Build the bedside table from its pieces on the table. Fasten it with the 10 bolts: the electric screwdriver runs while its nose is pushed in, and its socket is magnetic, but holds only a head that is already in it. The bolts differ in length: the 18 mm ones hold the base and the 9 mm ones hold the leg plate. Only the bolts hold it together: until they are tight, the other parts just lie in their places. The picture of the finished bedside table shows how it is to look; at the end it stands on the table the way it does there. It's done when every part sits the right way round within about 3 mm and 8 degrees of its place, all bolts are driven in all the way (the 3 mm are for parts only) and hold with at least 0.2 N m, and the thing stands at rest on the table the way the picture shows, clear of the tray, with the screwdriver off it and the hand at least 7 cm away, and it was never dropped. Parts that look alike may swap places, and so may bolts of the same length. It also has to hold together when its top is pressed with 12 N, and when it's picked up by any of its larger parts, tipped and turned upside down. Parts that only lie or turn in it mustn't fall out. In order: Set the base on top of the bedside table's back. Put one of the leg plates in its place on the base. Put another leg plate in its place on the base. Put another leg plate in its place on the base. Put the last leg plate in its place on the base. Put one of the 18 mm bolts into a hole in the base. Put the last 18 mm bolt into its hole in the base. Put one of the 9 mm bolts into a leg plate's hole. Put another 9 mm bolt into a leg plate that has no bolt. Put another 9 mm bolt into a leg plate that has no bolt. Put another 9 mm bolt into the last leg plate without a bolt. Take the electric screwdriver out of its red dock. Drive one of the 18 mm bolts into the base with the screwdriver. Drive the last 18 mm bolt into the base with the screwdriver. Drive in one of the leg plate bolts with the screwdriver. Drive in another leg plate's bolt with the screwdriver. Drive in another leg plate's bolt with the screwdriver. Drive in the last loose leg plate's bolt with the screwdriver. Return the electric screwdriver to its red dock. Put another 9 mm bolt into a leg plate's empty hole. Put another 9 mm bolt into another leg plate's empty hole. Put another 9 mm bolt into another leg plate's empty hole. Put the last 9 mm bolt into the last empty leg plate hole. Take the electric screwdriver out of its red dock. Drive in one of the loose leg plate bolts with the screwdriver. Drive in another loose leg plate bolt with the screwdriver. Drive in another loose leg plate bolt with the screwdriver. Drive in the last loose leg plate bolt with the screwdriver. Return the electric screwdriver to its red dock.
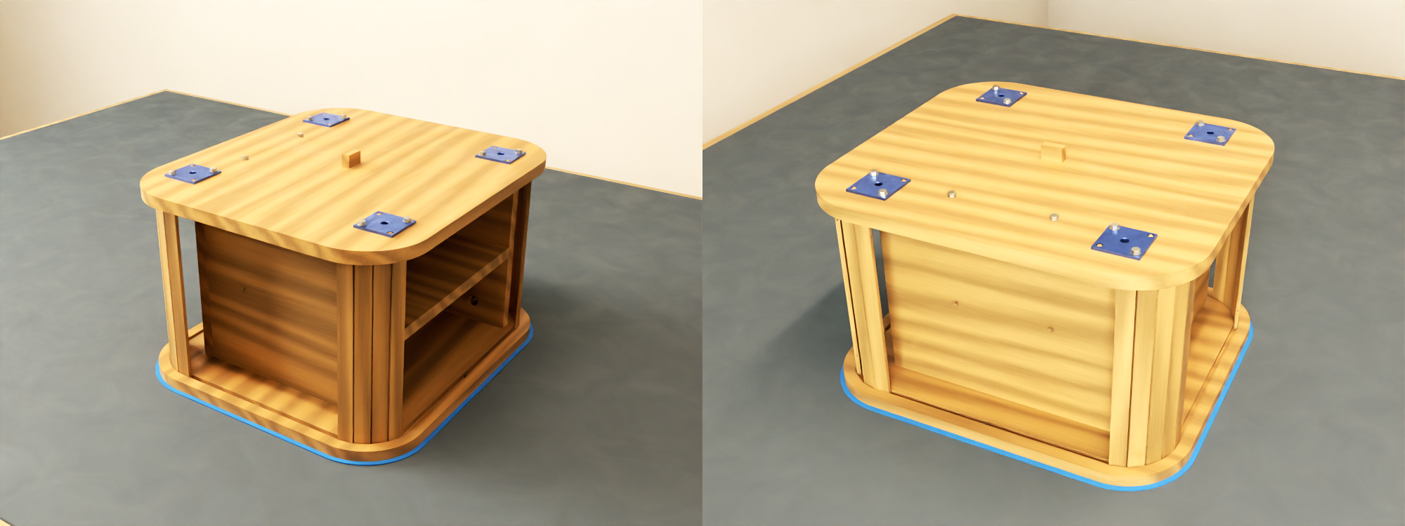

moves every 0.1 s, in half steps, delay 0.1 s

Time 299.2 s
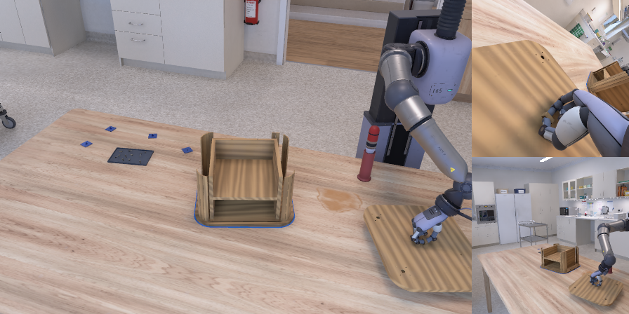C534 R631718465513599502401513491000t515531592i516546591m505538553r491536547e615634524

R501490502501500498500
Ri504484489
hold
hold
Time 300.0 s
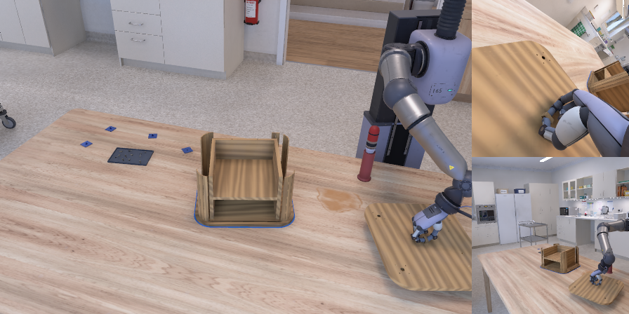C534 R631718465514599502401514491000t515531592i516546591m505538553r491536547e615634524

hold
hold
hold
hold
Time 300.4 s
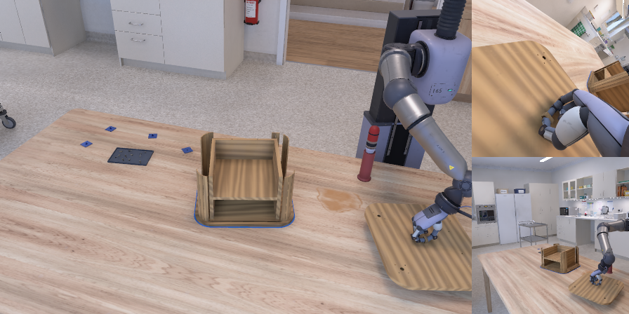C534 R631718465514599502401514491000t515531592i516546591m505538553r491536547e615634524

hold
hold
hold
Ri503485489
R499492502
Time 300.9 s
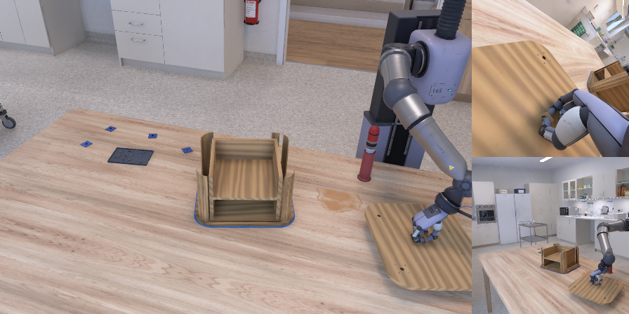C534 R631718465514599502401514491000t515531592i516546591m505538553r491536547e615634524

R495488505498498499500t502520484
R487480509498496499500t502520484
R477472514500492500500
R467462520501488498500
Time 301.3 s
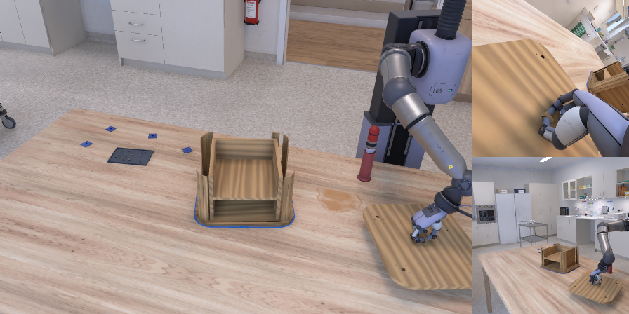C534 R630716466514599502402514490000t515532592i516546591m505538553r491536547e612632525

R458452525501484498500e439466526
R447442533501480498500i503485490
R435432538500476500500
R428424542500474500500
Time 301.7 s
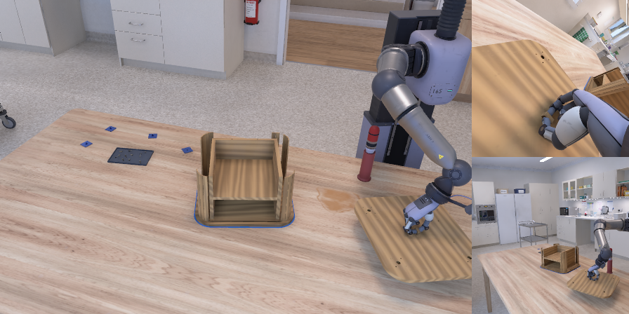C534 R622710469514599503403515481000t515532592i516546591m505538553r491536547e601625530

R424422543500474500500
R422420542502474499500
R424420543502474499500e413478580
R424420543502472499500
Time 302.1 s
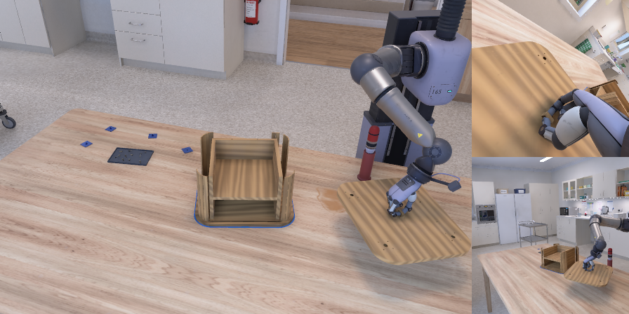C534 R610698475514599505407515468000t515532592i516546591m505538553r491536547e587619541

R425422545500472500500
R425422545500472500500
R425424544500474500500
R421430544502472499500
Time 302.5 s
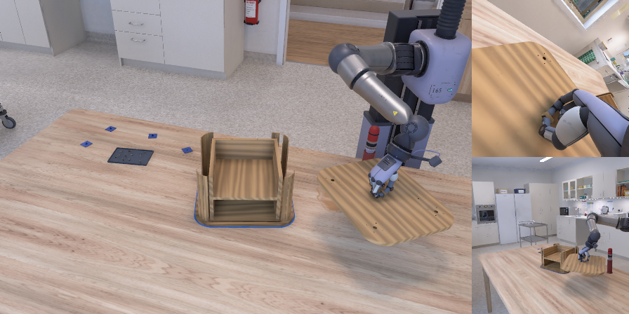C534 R597686482513599508413515454000t515532592i516546591m505538553r491536547e575619556

R417440543502470499500t502520483
R412454546502468499500
R411468550500466500500
R408480553500466500500
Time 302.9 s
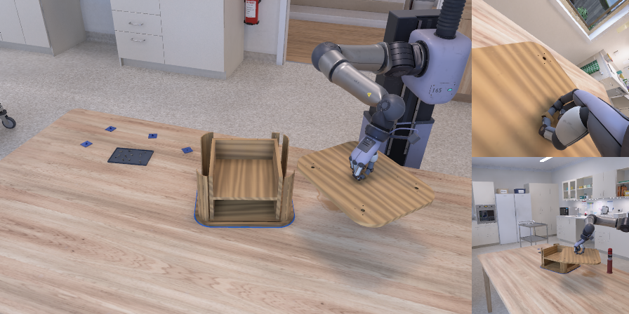C534 R582677490512599511423516439000t515532592i516546591m505538553r491536547e567627571

R406488555500464500500
R404494554502464501500
R402496554502464501500
R402496554502464501500e504568559
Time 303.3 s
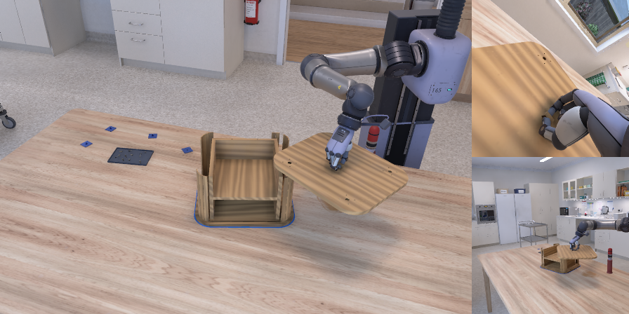C534 R568676497510599513434516426000t515532592i516546591m505538553r491536547e564643584

R401494555502464499500
R401494557502464499500
R398494559502464501500
R399494557502464501500
